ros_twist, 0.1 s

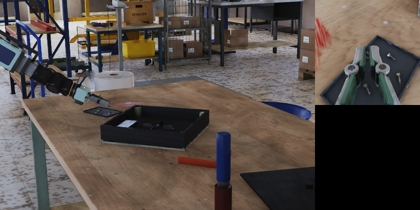R 639 -158 40, 84 -36 -41, -40 -92 -1, 6. Base. Camera 25 -2271 583, 36 90 -25, 92 -38 -2

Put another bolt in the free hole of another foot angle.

twist: {linear: {x: 0.005, y: -0.039, z: 0.091}, angular: {x: 0.04, y: 0.10, z: -0.48}}
gripper: {position: 0.000}
cmd_vel: {linear: {x: 0.000, y: 0.000}, angular: {z: 0.00}}
